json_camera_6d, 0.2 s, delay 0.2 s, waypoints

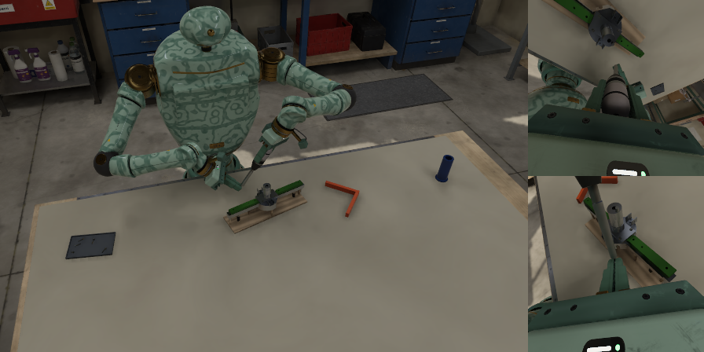R -93 37 1551, 75 50 43, -1 66 -75, 1. L -7 -63 1461, -47 66 58, -54 31 -79, 36. Base. Camera 1159, 0 -75 -66
{"right": {"position": [-0.093, 0.037, 1.551], "rotation": [0.659, -0.564, -0.498, -0.006, 0.658, -0.753], "gripper": 0.001}, "left": {"position": [-0.007, -0.063, 1.461], "rotation": [0.697, 0.685, -0.211, -0.539, 0.306, -0.785], "gripper": 0.036}, "base": [0.000, 0.000, 0.000]}

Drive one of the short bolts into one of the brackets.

{"right": {"position": [-0.092, 0.036, 1.551], "rotation": [0.657, -0.566, -0.499, -0.006, 0.658, -0.753], "gripper": 0.000}, "left": {"position": [-0.008, -0.064, 1.461], "rotation": [0.859, 0.494, 0.132, -0.198, 0.559, -0.805], "gripper": 0.026}, "base": [0.000, -0.001, 0.000]}
